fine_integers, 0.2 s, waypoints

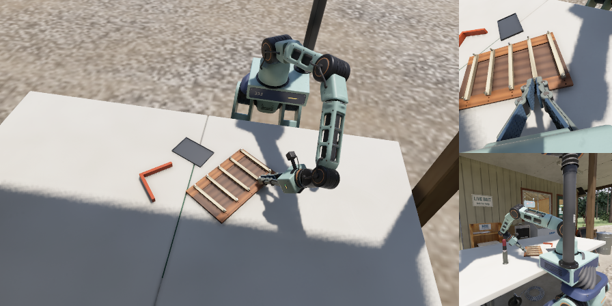R 518 15 39, -38 -62 -69, -84 54 -3, 6. Base. Camera 1290 -49 1035, -66 -6 -75, -15 99 5
51756,1513,3910,11270,-21034,5197,617,0,0,0

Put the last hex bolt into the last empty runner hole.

51761,1515,3725,11270,-21040,5197,388,1,-11,-1
